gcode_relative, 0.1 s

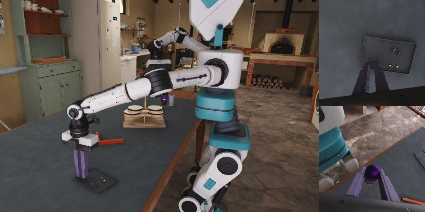R 290 116 1044, -40 45 -80, 74 67 0, 35. L 486 573 788, 0 0 -100, -100 7 0, 13. Base. Camera -5 1240 1311, 27 -92 -29, -96 -29 4

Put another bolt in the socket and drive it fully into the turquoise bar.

T1 G91 G1 X0.0 Y0.0 Z0.0 A0.0 B0.0 C0.0 S25.0
T2 G91 G1 X0.8 Y-1.5 Z-0.9 A0.0 B0.0 C0.0 S7.0
